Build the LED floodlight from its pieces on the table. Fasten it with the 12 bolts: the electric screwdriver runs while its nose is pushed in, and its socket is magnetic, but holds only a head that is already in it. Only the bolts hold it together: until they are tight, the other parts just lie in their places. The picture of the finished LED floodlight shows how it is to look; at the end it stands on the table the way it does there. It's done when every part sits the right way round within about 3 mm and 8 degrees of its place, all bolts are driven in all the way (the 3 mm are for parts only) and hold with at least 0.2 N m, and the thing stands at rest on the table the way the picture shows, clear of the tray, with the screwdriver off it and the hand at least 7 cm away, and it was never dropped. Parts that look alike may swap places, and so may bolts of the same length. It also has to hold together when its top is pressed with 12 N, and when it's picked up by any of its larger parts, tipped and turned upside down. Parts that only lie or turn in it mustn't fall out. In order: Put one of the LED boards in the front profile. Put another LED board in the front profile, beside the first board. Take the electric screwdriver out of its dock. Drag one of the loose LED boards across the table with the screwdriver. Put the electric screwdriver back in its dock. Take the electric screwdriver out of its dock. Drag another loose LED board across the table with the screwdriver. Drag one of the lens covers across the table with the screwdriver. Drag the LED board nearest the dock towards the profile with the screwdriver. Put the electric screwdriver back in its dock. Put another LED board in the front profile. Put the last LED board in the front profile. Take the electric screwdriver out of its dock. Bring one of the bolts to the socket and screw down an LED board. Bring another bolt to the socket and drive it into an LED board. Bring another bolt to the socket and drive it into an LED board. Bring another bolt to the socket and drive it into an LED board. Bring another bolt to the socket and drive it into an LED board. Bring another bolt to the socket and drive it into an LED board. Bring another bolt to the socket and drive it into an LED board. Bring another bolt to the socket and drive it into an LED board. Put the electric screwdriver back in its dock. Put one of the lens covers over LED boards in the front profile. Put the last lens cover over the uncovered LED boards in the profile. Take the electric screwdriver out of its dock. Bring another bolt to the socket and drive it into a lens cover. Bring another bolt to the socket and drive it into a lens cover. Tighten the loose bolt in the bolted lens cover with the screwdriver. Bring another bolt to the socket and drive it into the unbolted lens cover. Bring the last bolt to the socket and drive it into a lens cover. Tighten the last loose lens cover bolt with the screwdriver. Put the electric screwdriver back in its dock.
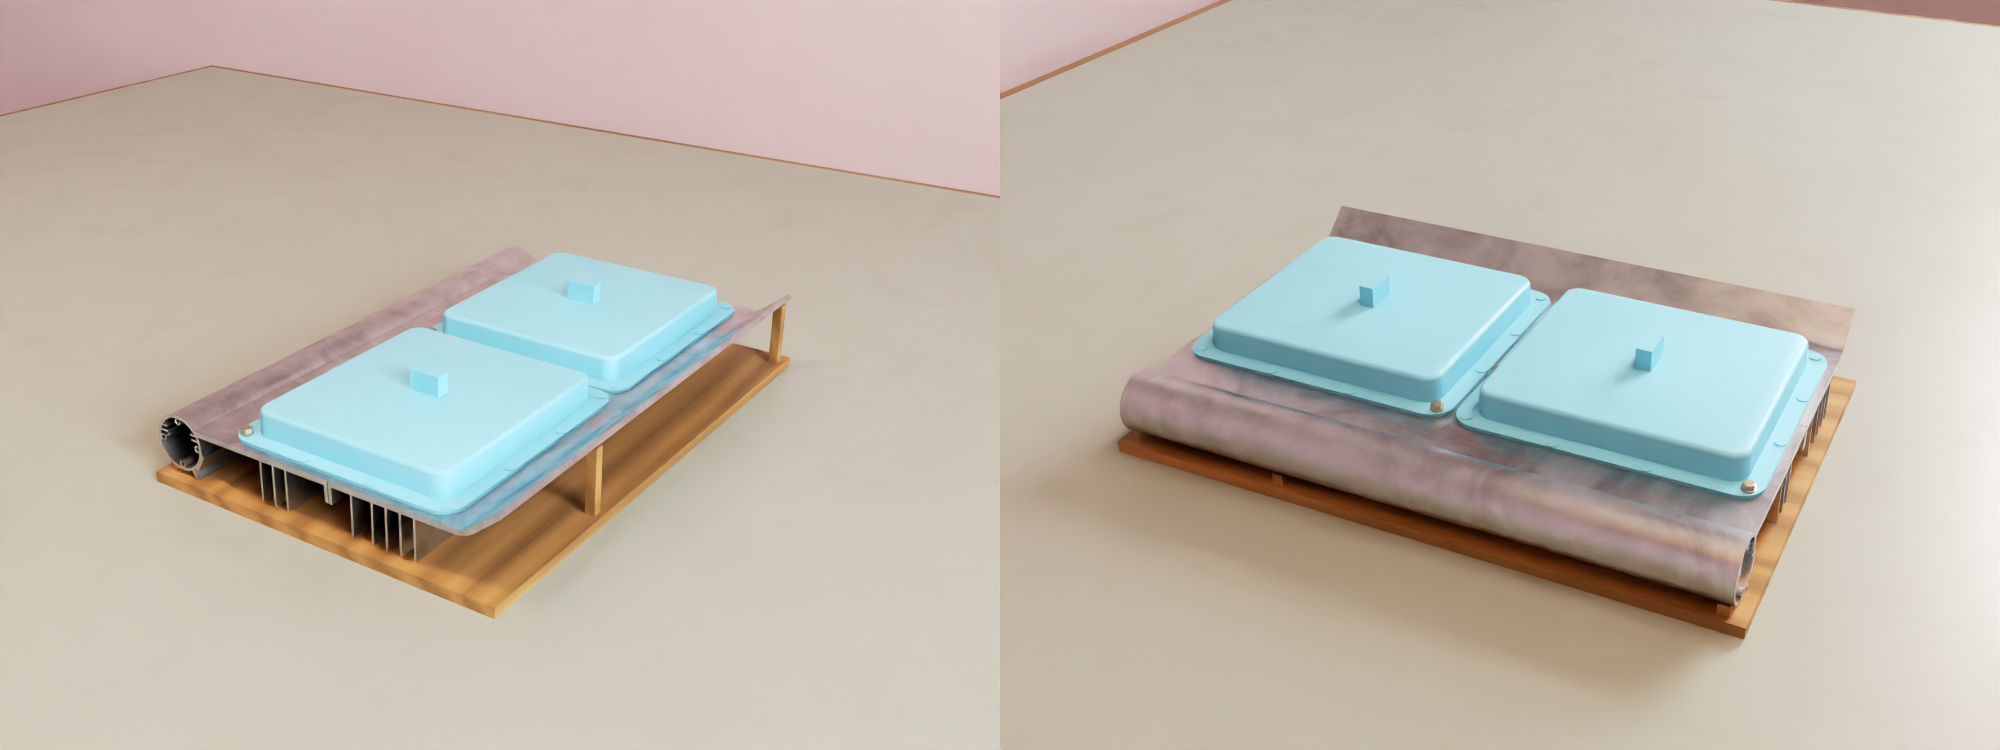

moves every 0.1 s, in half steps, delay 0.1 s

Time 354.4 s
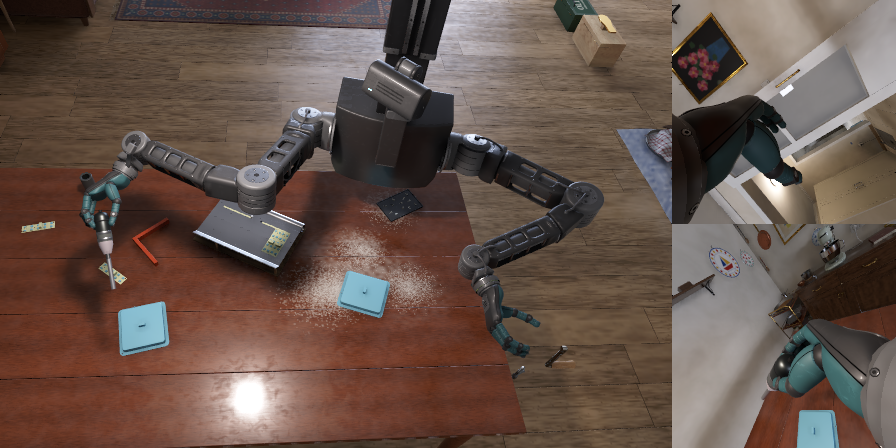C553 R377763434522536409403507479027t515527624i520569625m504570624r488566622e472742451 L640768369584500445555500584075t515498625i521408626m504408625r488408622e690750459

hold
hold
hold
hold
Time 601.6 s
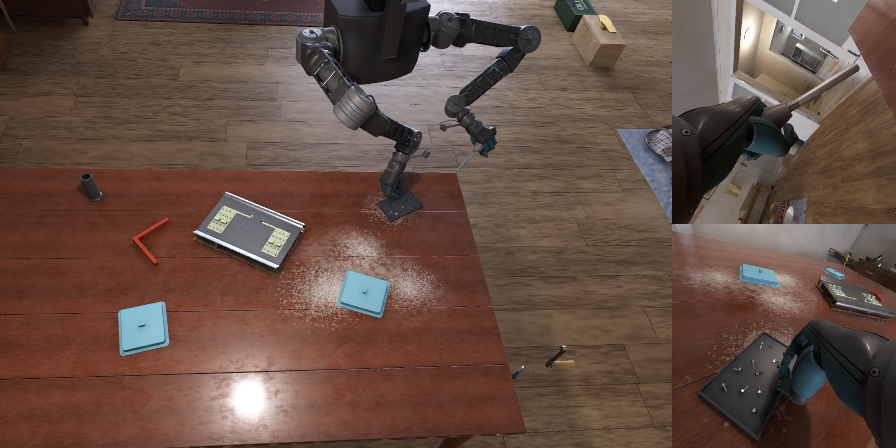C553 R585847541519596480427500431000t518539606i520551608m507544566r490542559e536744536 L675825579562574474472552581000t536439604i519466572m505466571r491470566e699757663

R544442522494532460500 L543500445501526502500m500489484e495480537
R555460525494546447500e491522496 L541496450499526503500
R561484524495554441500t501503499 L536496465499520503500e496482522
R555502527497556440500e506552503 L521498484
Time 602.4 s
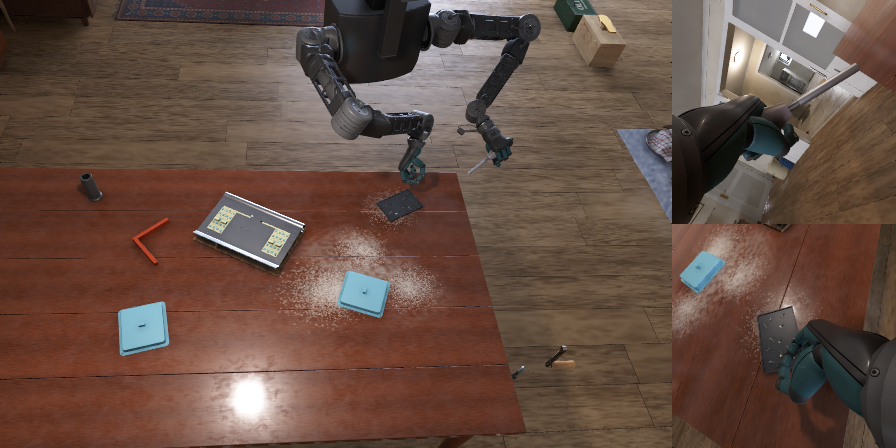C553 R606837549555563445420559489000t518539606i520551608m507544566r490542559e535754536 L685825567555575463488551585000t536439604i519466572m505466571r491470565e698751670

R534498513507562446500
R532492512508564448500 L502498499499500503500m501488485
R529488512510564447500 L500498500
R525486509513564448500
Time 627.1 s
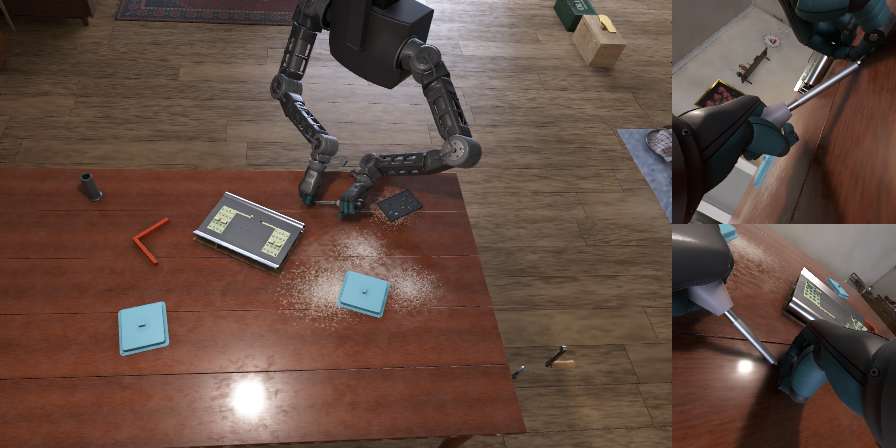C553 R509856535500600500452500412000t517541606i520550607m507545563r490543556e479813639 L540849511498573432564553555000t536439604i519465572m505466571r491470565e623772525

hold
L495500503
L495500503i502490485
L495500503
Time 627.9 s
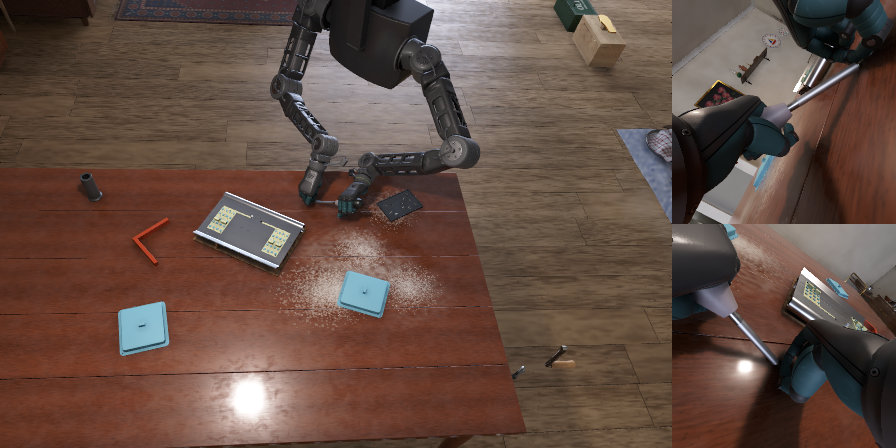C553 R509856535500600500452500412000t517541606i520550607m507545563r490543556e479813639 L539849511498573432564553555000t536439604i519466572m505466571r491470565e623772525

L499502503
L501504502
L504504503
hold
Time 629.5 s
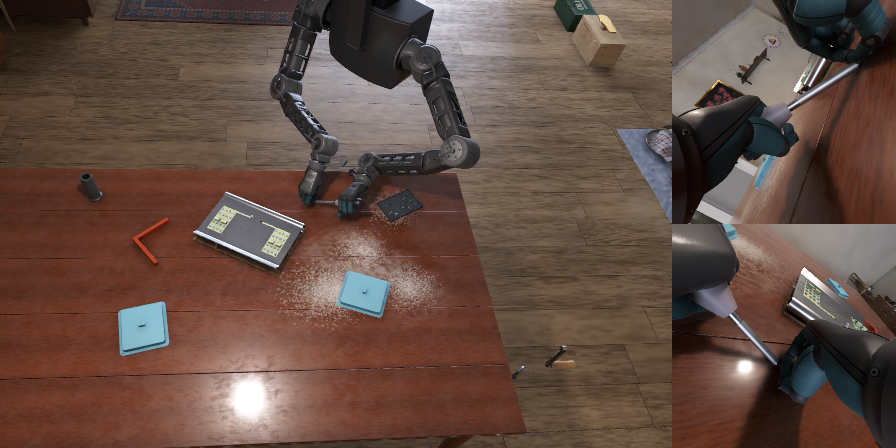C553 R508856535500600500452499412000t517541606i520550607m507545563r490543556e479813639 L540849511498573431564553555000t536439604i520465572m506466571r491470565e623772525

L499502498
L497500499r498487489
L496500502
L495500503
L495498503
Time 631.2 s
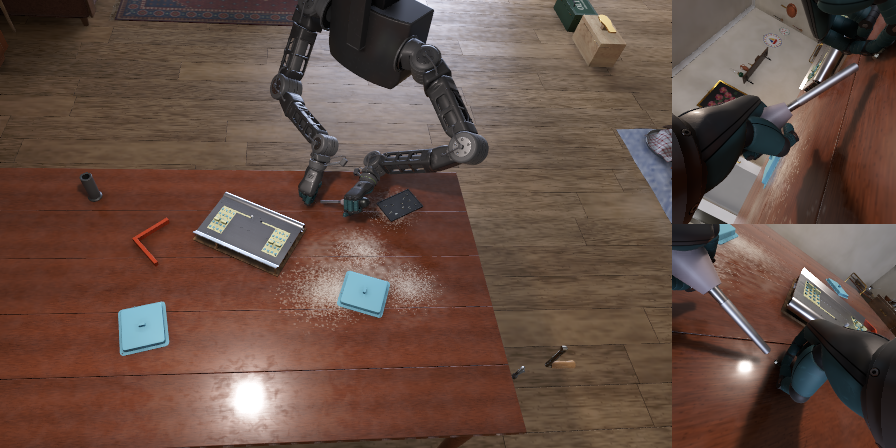C553 R508856535500600500452500412000t517541606i520550607m507545563r490543556e479813639 L544845509499572431565553555000t536439604i519466572m505466571r491470565e628768526

Lr499487488
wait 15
Li503490485
hold
R499504503 L499502498
R494504506 L493510495502506499500
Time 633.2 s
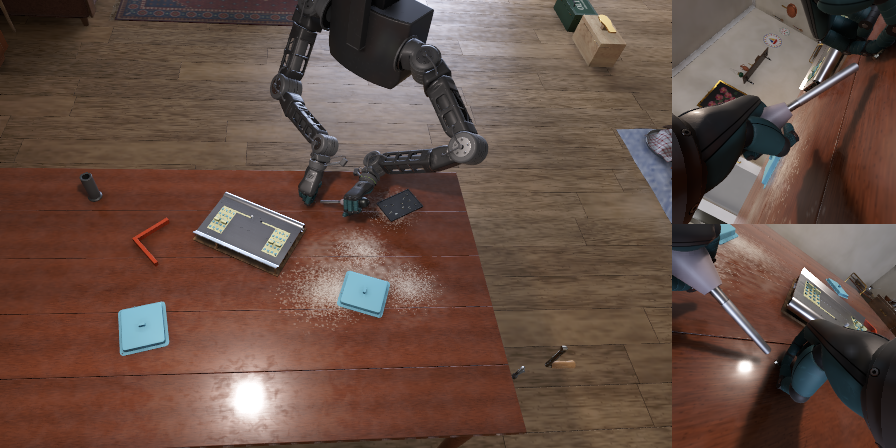C553 R508856535500600500452499412000t517541606i520550607m507545563r490543556e479813639 L544845509499572431565553555000t536439604i520466572m506466571r491470565e628768526

R492504507 L487516493502510499500m500488485
L485518494501510502500
R495504503 L488516495501508502500i502490484
R496504502
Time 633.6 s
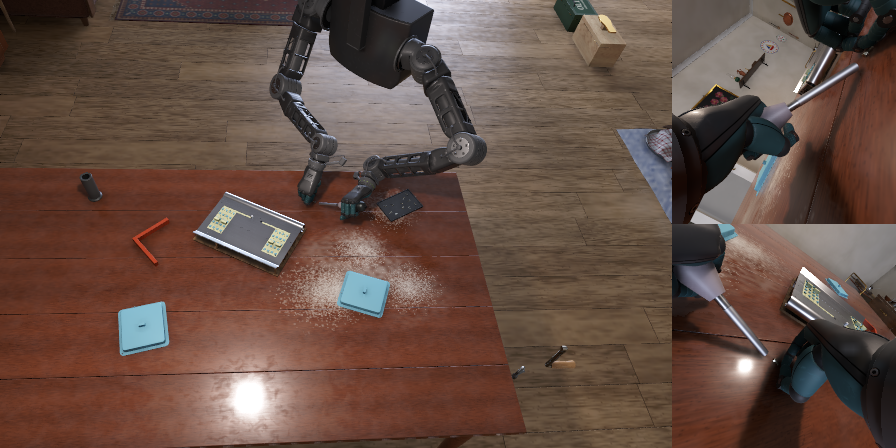C553 R508856536500600500452500412000t517541606i520550607m507545563r490543556e479813640 L541849507494572431568553550000t536439604i520466572m505466571r491470565e627769526

L498502501502502499500
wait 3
Li501490485
hold
R496506502
R496508502
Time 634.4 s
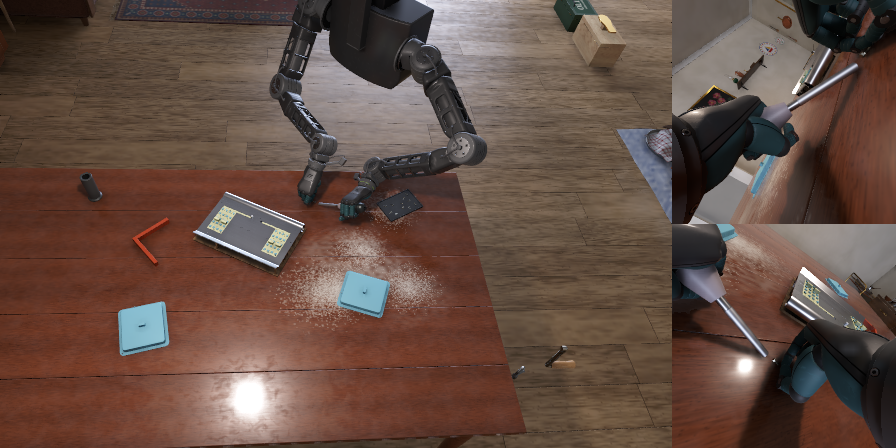C553 R508856536500600499452499412000t517541606i520550607m507545563r490543556e479813640 L541849507493573432568553550000t536438603i519465572m505466571r491470565e627769526

Lt499497498
hold
hold
hold
hold
hold
hold
R496510502
Li502491484
hold
hold
hold
hold
hold
hold
hold
R496512502 Lr499487489
Li502490485
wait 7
Lr499487488
hold
hold
hold
hold
hold
hold
Lm501489485
hold
hold
L500500500
hold
hold
Lr498487488
Lm500489485
hold
hold
hold
hold
hold
Lr499487488
hold
hold
hold
hold
L497500499499502498500
R498506501 L488500491499512498500
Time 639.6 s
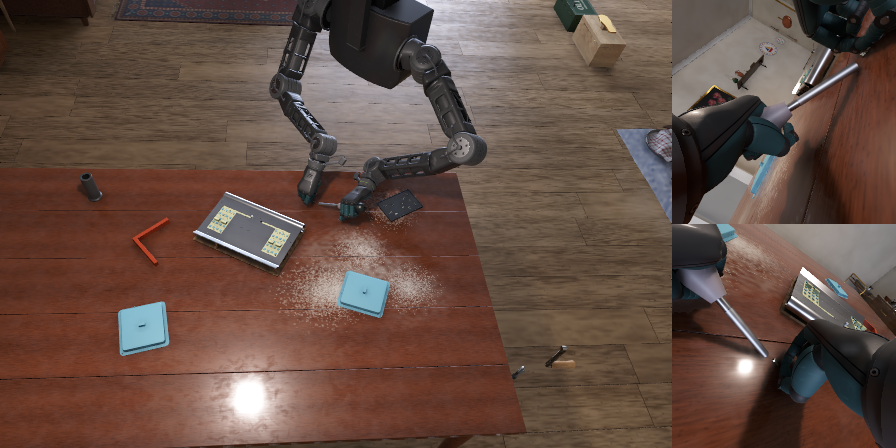C553 R508856536500600499452499412000t517541606i520550607m507545563r490543556e479813640 L541849507493573432568553550000t536438603i520465572m506466571r491470565e627769526

R501500502 L477500483500522496500
R502500499 L480500488498516496500
R504500498 L487502500499506498500
R502500499 L492502507
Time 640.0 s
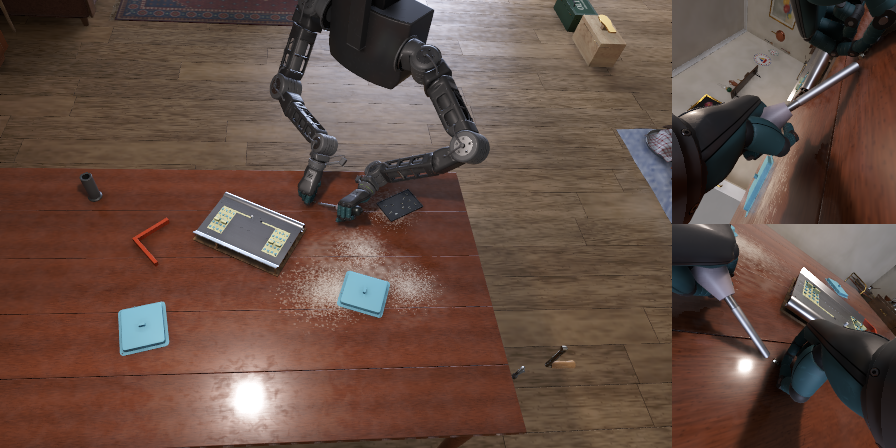C553 R508856536500600500452500412000t517541606i520550607m507545563r490543556e479813640 L537849505486573433574553543000t536438603i520465572m506466571r491470566e629767526

R502502499 L494502506
L496502505
R500504500 L496502505i502491484
R500504500
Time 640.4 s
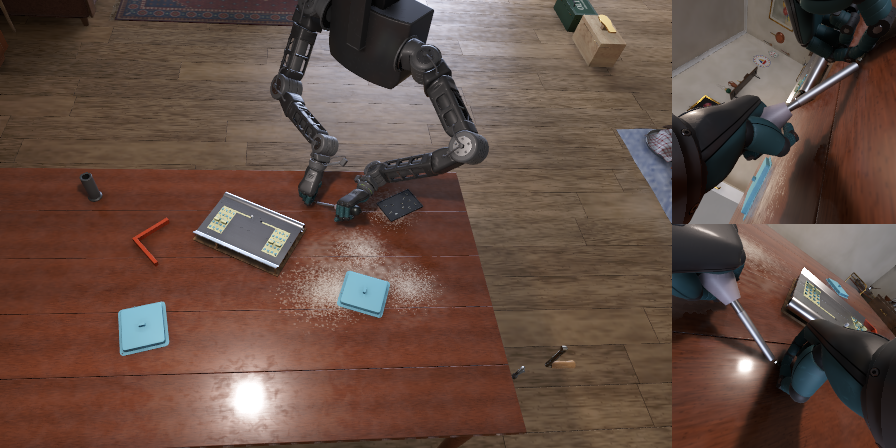C553 R508856535500600500452500412000t517541606i520550607m507545563r490543556e479813639 L536849505486574434574553543000t536438603i520465572m506466571r491470565e628767526

hold
hold
hold
hold
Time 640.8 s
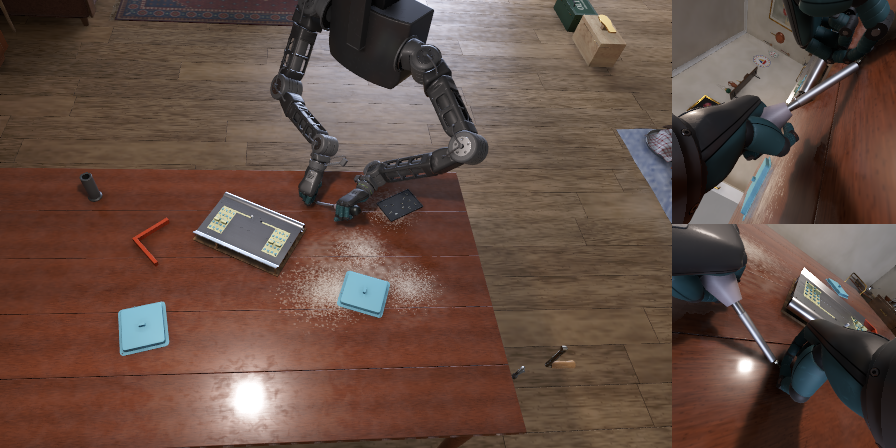C553 R509856535500600500452500412000t517541606i520550607m507545563r490543556e480813639 L536849506486574434574553543000t536438603i520466572m506466571r491470565e628767525

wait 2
Lm500489484
L496502502
L495502503
hold
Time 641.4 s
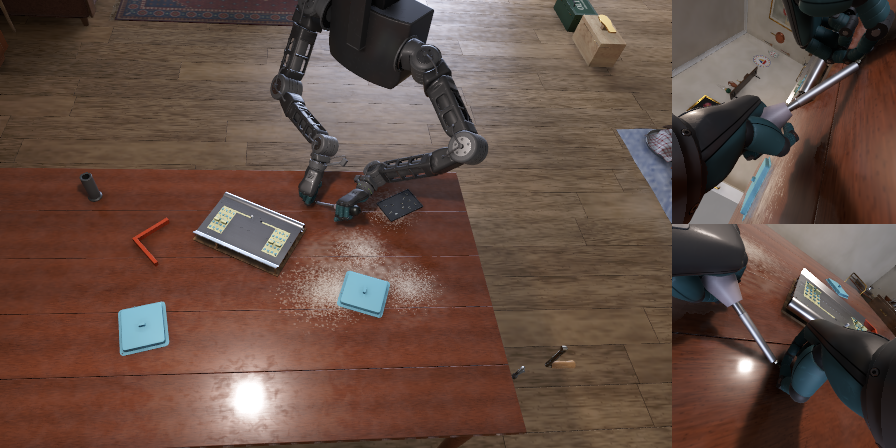C553 R509856535500600500452500412000t517541606i520550607m507545563r490543556e480813639 L536849506486574434574553543000t536438603i520466572m505466571r491470565e628768525

L496502505
L496502505
L494502506
hold
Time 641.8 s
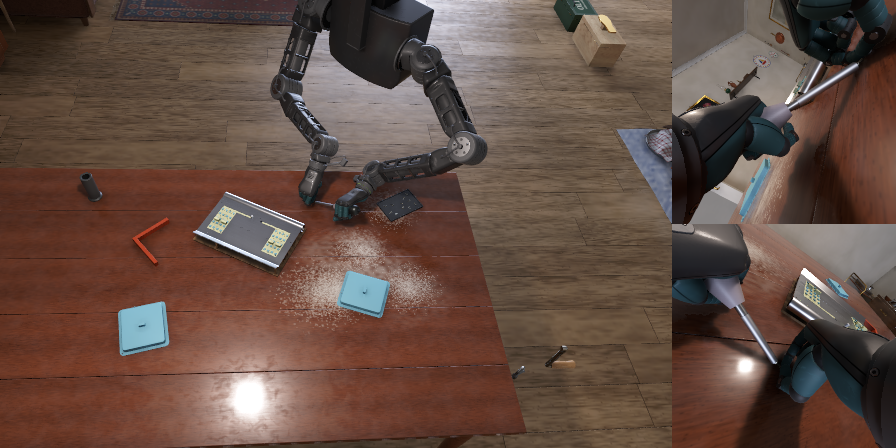C553 R509856535500600500452500412000t517541606i520550607m507545563r490543556e480813639 L535849506486574434574553543000t536438603i520466572m505466571r491470565e627768525

L496502505
L496500505
L495496503
L496496505i501490485
L496496505
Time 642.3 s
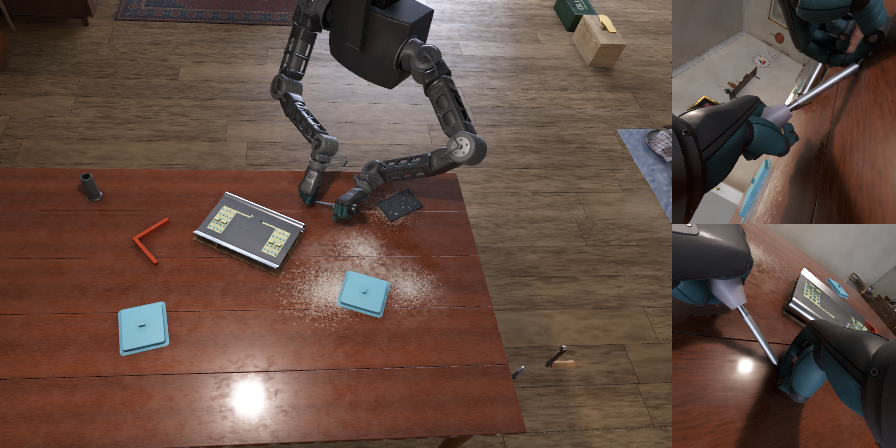C553 R509856535500600500452500412000t517541606i520550607m507545563r490543556e479813639 L535849506486574434574552542000t536438603i519466572m505466571r491470565e627768525

L496500505
L498502501e488500495
L501504502
L503504501m500489485
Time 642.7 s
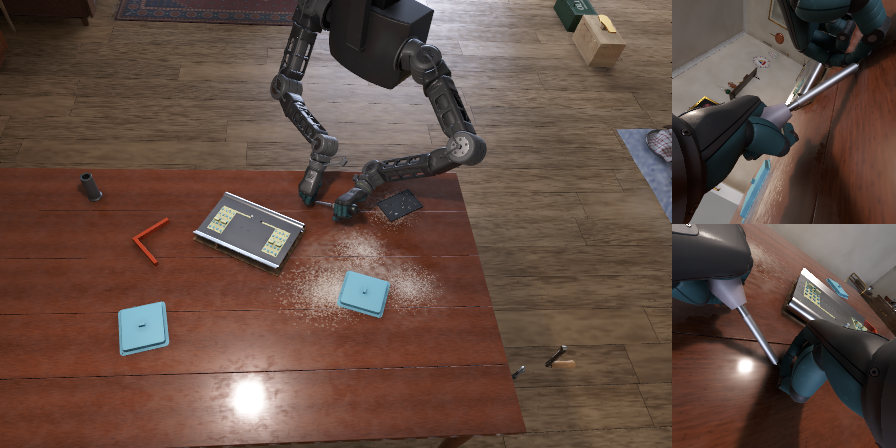C553 R508856535500600500452499412000t517541606i520550607m507545563r490543556e479813639 L535849506486573434574553542000t536438603i519466572m505466571r491470565e626768525

L504504503
L499502503
L497502504
L496500505i502490485
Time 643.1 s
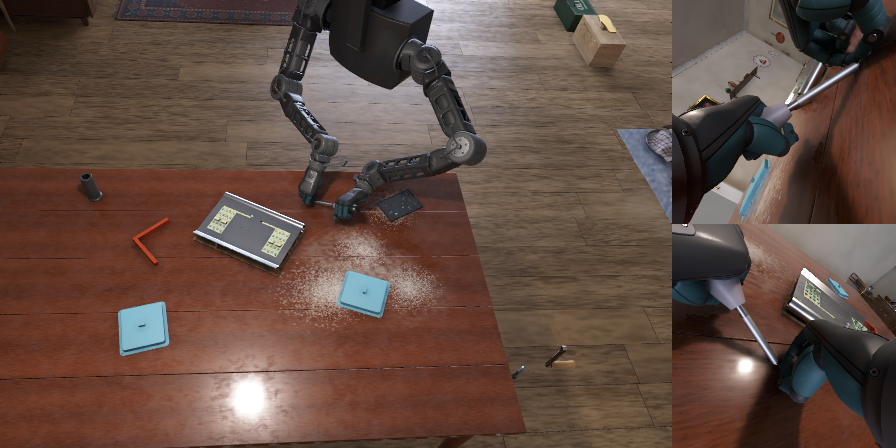C553 R508856535500600500452500412000t517541606i520550607m507545563r490543556e479813639 L535850506486574434573553543000t536438603i519466572m505466571r491470565e626768525

hold
L495498503
L495496503
L496496505
L497498504m501488485
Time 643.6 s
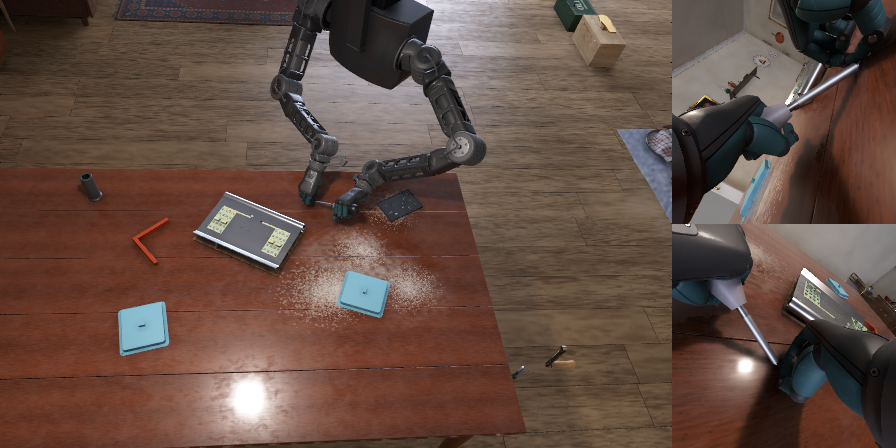C553 R508856535500600500452500412000t517541606i520550607m507545563r490543556e479813639 L535849506486574434574552543000t536438603i519466572m505466571r491470565e626768525

L498502501
L500502500
L501502497
L499502498
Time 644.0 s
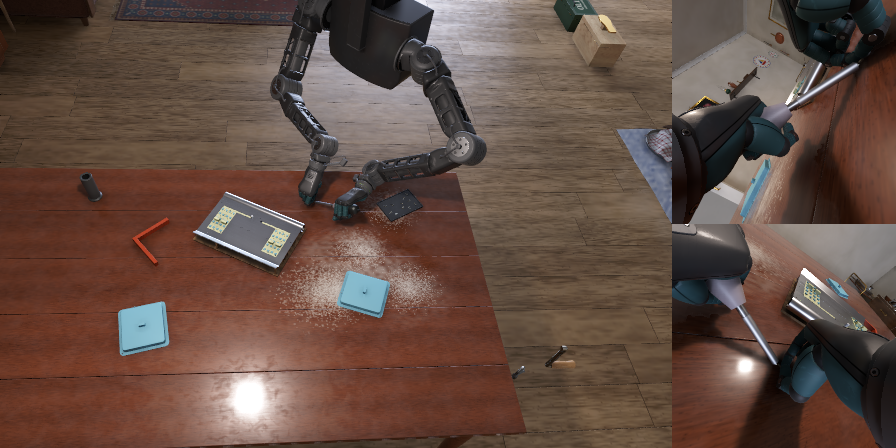C553 R508856535500600500452500412000t517541606i520550607m507545563r490543556e479813639 L535849506486573434574552542000t536438603i519466572m506466571r491470565e627768525

L498502501
L496502502
L495502503
L495500503
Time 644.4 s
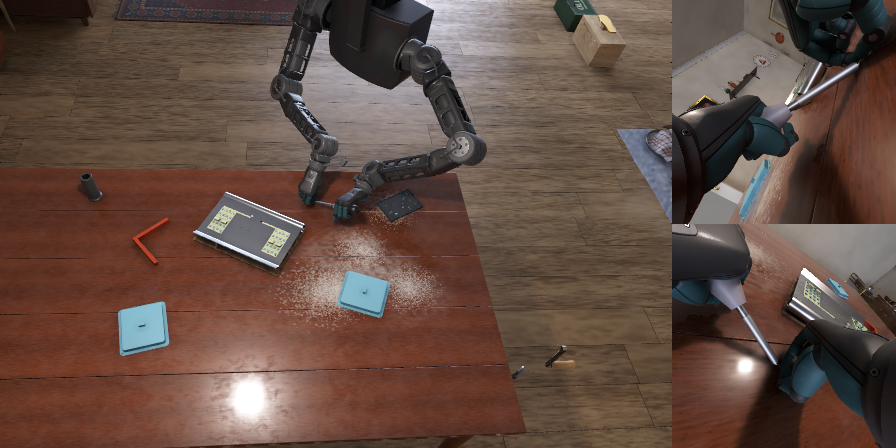C553 R508856535500600500452500412000t517541606i520550607m507545563r490543556e479813639 L535850506486574434574553543000t536438603i519466572m506466571r491470565e626768525

L494496506i502490485
L494494506
L493494504
L496494502
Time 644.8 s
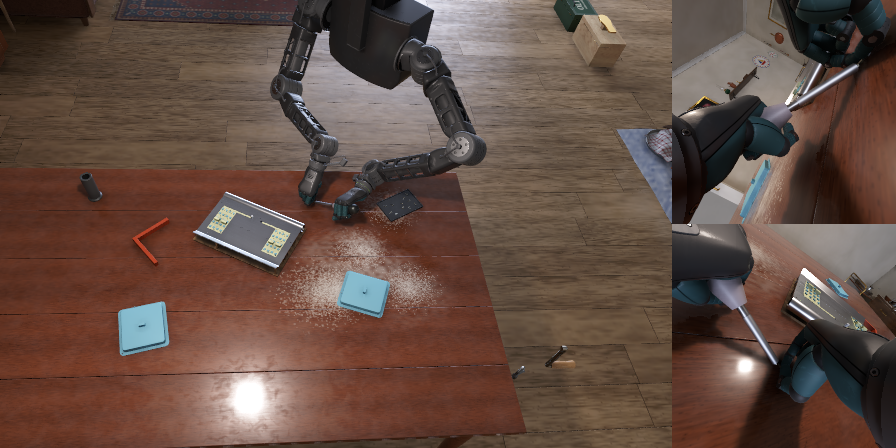C553 R508856535500600500452499412000t517541606i520550607m507545563r490543556e479813639 L535849506486574434574552542000t536438603i519466572m506466571r491470565e626768525

L503492501
L508490498
L514488492
L518486488
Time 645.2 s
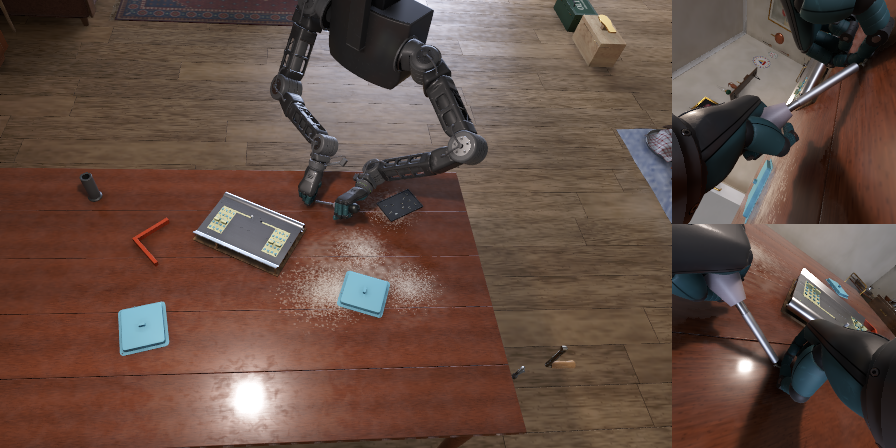C553 R508856535500600500452500412000t517541606i520550607m507545563r490543556e479813639 L536847506487573433574552542000t536438603i519466572m506466571r491470565e628767525

L520484487
L515488490
hold
L500496500
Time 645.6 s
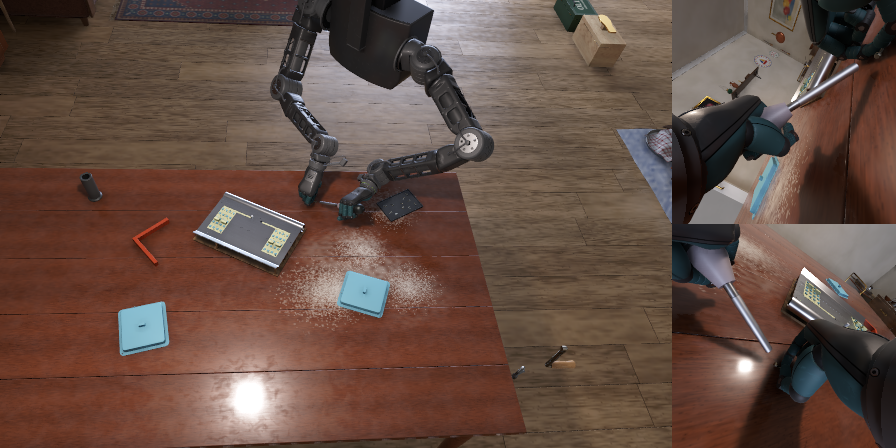C553 R508856535500600500452500412000t517541606i520550607m507545563r490543556e479813639 L539845504487573433574552542000t536438603i519466572m506466571r491470565e632764526

hold
L500498500r499486489
hold
Lm500489485
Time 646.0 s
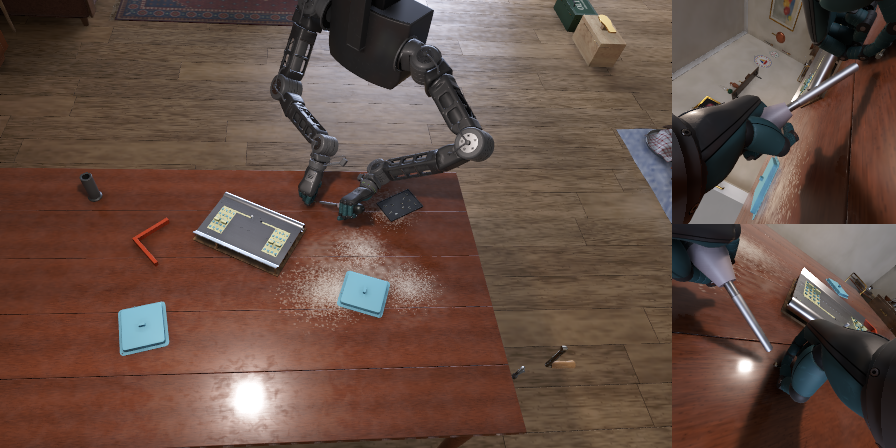C553 R508856535500600500452500412000t517541606i520550607m507545563r490543556e479813639 L539845504487573433574552542000t536438603i520465572m505466571r491470565e632764526

hold
hold
hold
hold
hold
Lr499487488
hold
hold
hold
hold
Li502491484
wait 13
R497504504 L504504507500496500500
R492504507 L508512514500490500500
R490504507 L509518520502486499500
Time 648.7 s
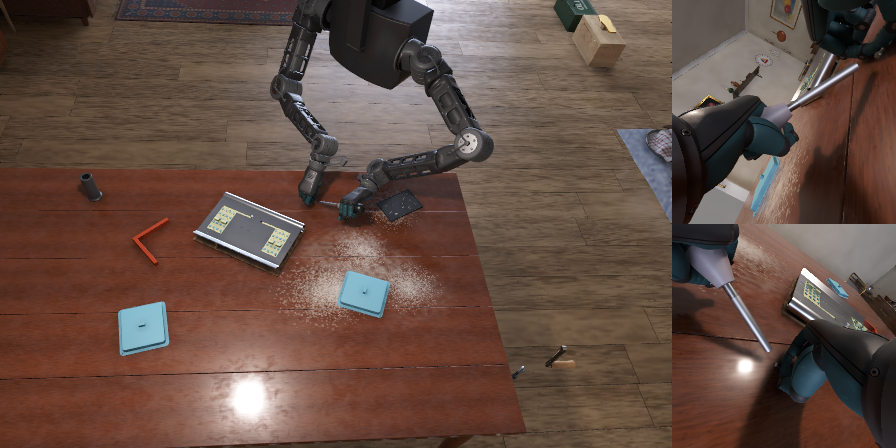C553 R508856535500600499452500412000t517541606i520550607m507545563r490543556e479813640 L540846505489573432572553545000t536438603i520466572m505466571r491470565e631766526

L509520520502486499500
L506512515500490500500
L504504507r498487489
hold
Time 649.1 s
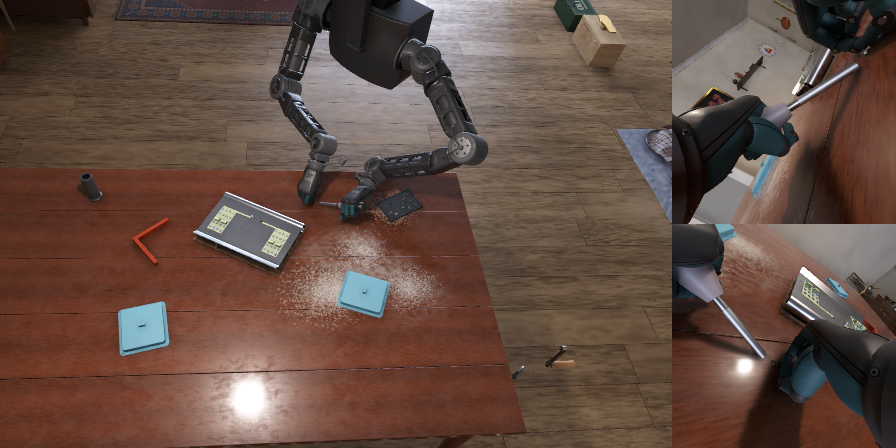C553 R507856536500600500452500412000t517541606i520550607m507545563r490543556e479813640 L541849508494573432569553550000t536438603i520466572m505466571r491470565e628769526

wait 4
L498502501
L500504500r499487488e491498496
R500500500 L499498503500500500500e500500500
L498498501499500498500
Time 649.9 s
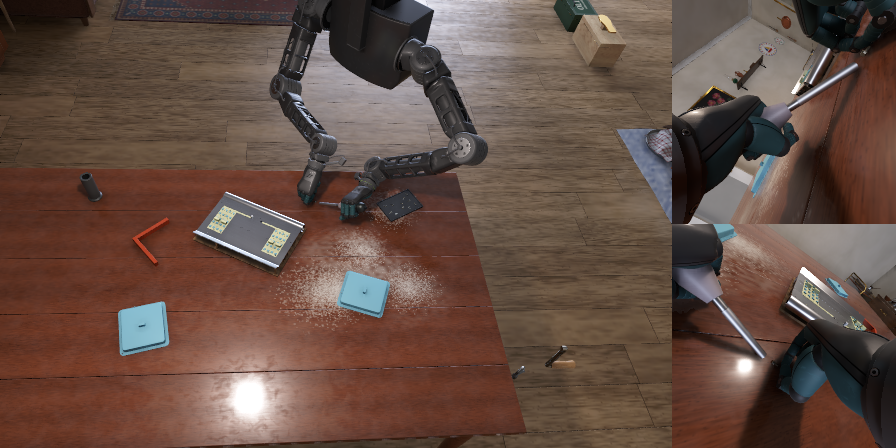C553 R507856536500600500452500412000t517541606i520550607m507545563r490543556e479813640 L541849508493573432569553550000t536438603i520465572m505466571r491470566e628769526

L500498500
hold
hold
hold
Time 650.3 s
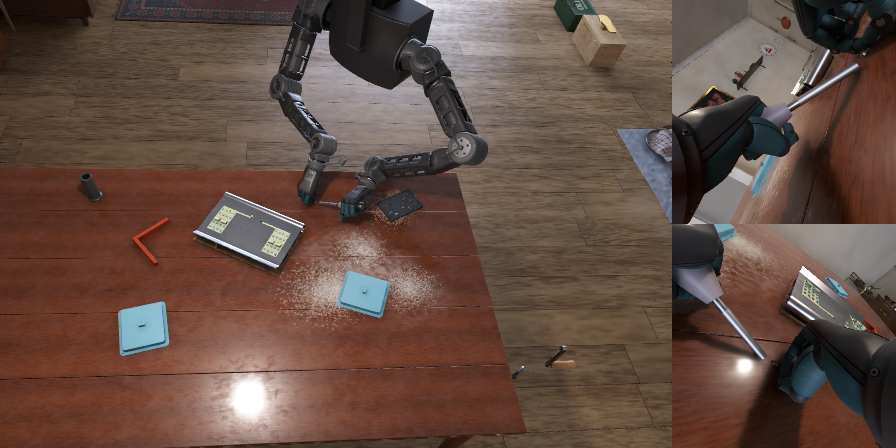C553 R507856536500600500452500412000t517541606i520550607m507545563r490543556e479813640 L541849508493573432569553550000t536438603i520466572m505466571r491470565e628769526

hold
hold
hold
R500502500 Li502490485
R500504500
hold
hold
hold
hold
hold
hold
hold
Lm500489484
R500506500
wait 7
R500508500 Lm501489485
hold
R499510503
hold
hold
hold
hold
hold
hold
Lr499486489
Lm500489485
hold
hold
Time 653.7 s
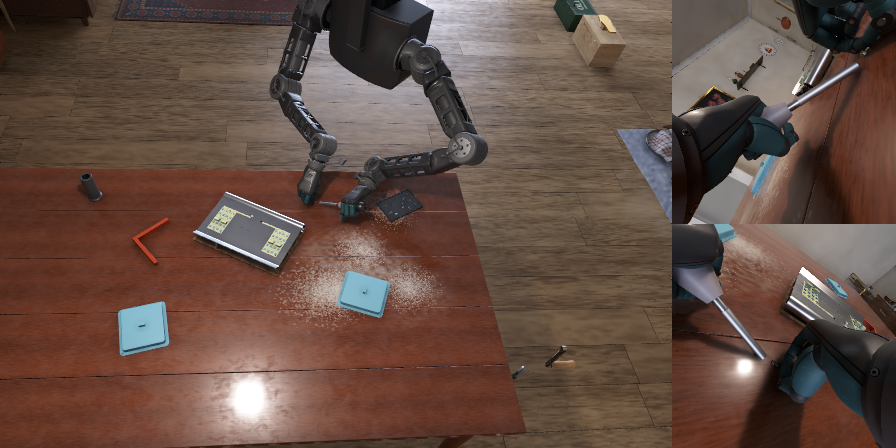C553 R507856536500600499452499412000t517541606i520550607m507545563r490543556e479813640 L541849508493573432569553550000t536438603i519466572m505466571r491470566e628769526

hold
Li501490484
Lr499487488
hold
hold
hold
hold
hold
hold
hold
Li502490485
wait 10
L503500505499494498500
R499504503 L511498524499476498500
R500502504 L514498538499466498500
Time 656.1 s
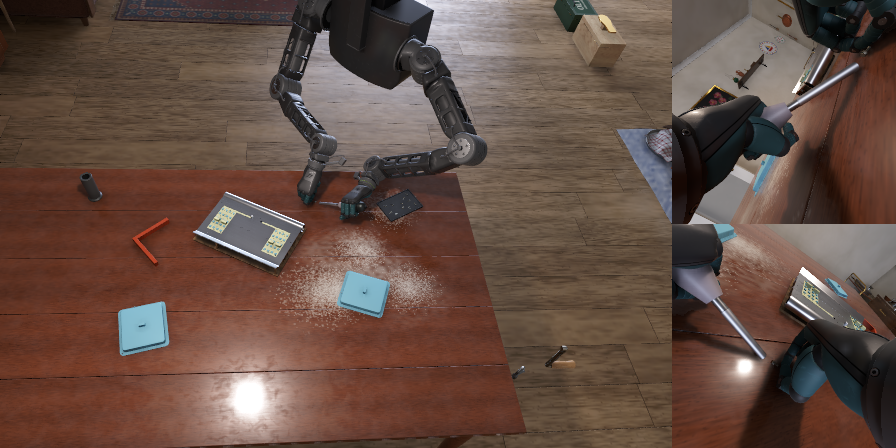C553 R507856536500600499452499412000t517541606i520550607m507545563r490543556e479813640 L543849510498573432565553555000t536438603i519465572m505466571r491470565e626771526

R502502504 L507500530499476498500
R504502500 L499500514
R505502497 L497500504501498497500
R505502497 L494502501
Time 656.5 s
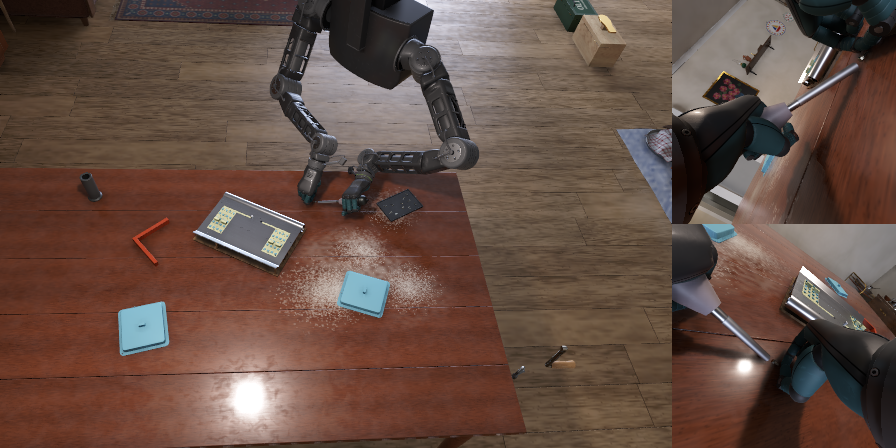C553 R508856536500600500452500412000t517541606i520550607m507545563r490543556e479813640 L544849514506573432559552561000t536438603i519465572m505466571r491470565e623775526

R504504498 L492502502
hold
Lr498487488
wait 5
Li502491484r499487488
hold
L498502501
L496502502
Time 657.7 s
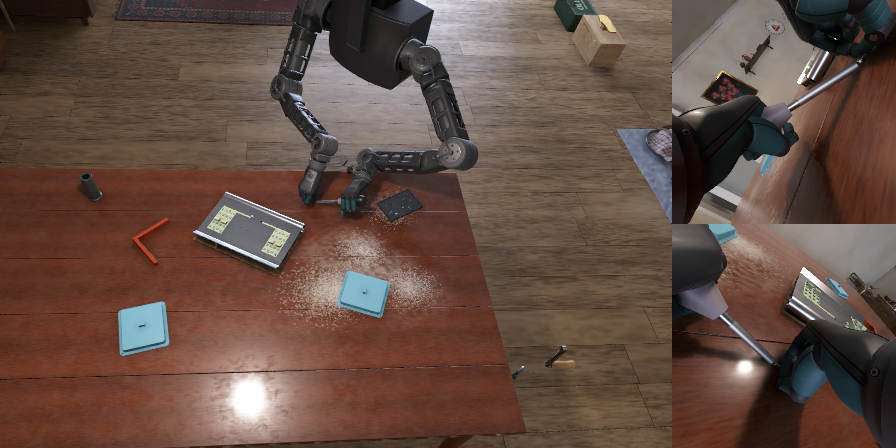C553 R508856536500600500452500412000t517541606i520550607m507545563r490543556e479813640 L543849514506573432559552561000t536438603i519466572m505466571r491470565e622775526

L495502503
L495502503
L495500503
L495500503
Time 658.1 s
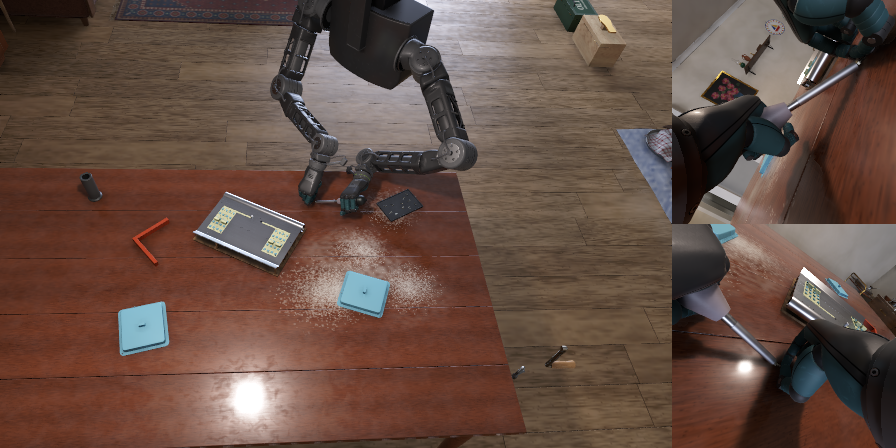C553 R508856536500600500452500412000t517541606i520550607m507545563r490543556e479813640 L542849514505573432559552561000t536438603i519466572m505466571r491470565e622775526

L492500502
hold
L496500502
L496498502
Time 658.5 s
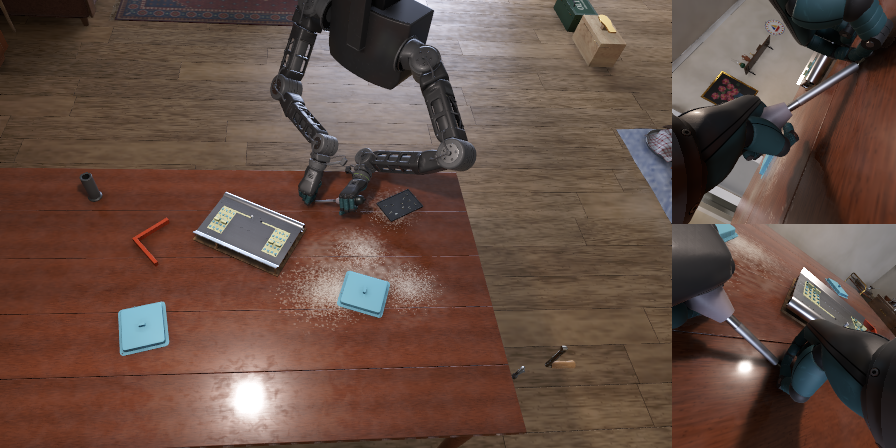C553 R508856536500600500452500412000t517541606i520550607m507545563r490543556e479813640 L541849514506573432559552561000t536438603i519466572m505466571r491470565e621776526

L496496502
L496496502
L499498503
L501502502
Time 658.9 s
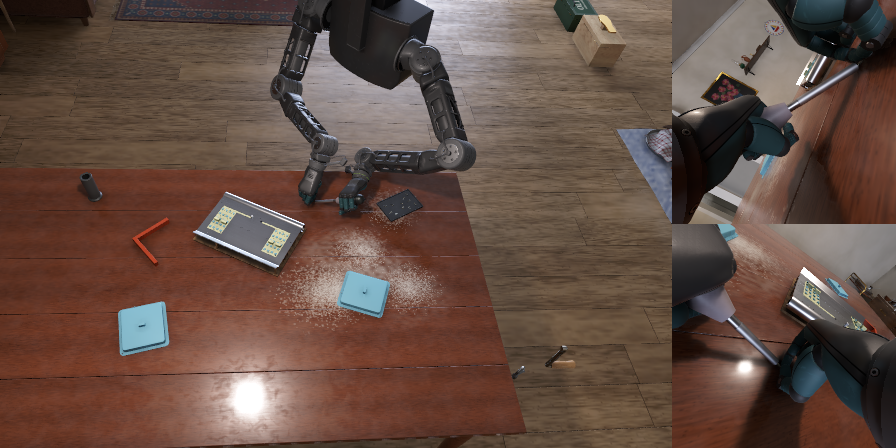C553 R508856536500600500452500412000t517541606i520550607m507545563r490543556e479813640 L541849514506573432560552561000t536438603i519466572m505466571r491470565e621776525

L504504503r499486489
L505504502i502490485
hold
L501502502
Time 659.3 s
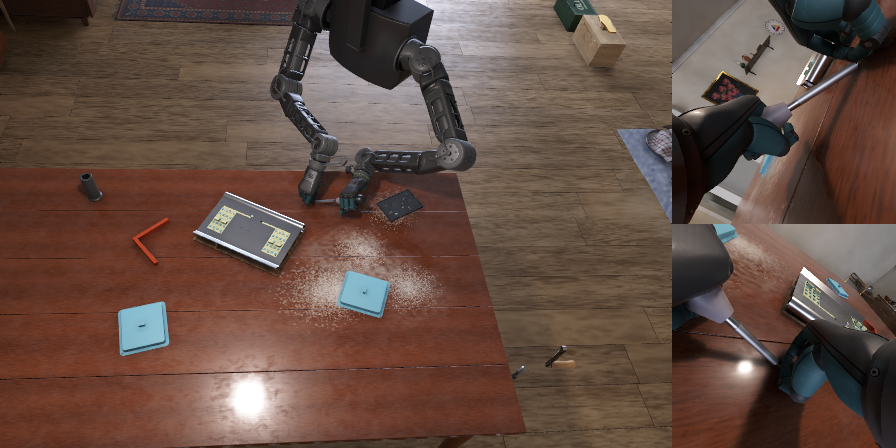C553 R508856536500600500452500412000t517541606i520550607m507545563r490543556e479813640 L542849514506573432559552561000t536438603i520465572m506466571r491470566e621776526

L499502503
L496500502
L495498503
L495496503
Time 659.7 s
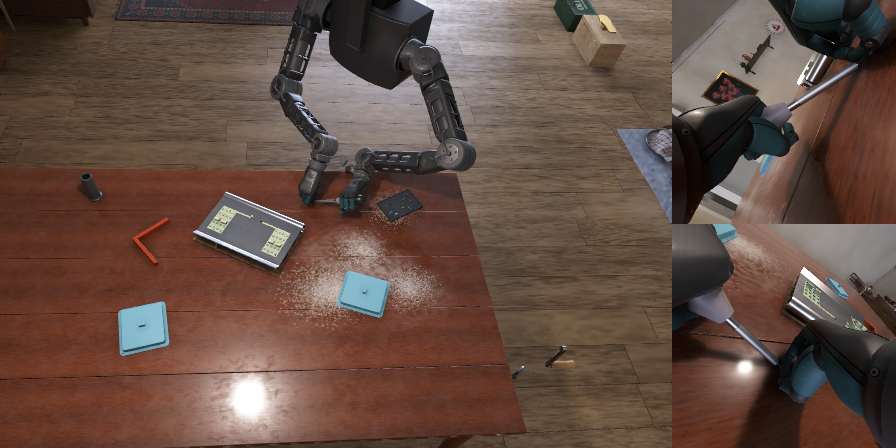C553 R508856536500600500452500412000t517541606i520550607m507545563r490543556e479813640 L542849514506573432559552562000t536438603i520465573m506466571r491470566e621776526

L495496503m500489484
L495496503
L496498502
L500502500
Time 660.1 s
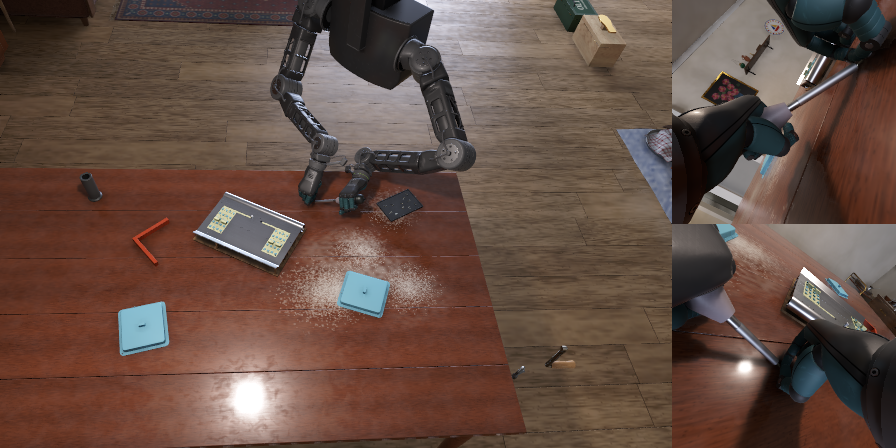C553 R508856536500600500452500412000t517541606i520550607m507545563r490543556e479813640 L541849515506573432559552561000t536438603i520465573m505466571r491470565e621776526

L501504497
L504502498
L502502499r498487488
L500502500
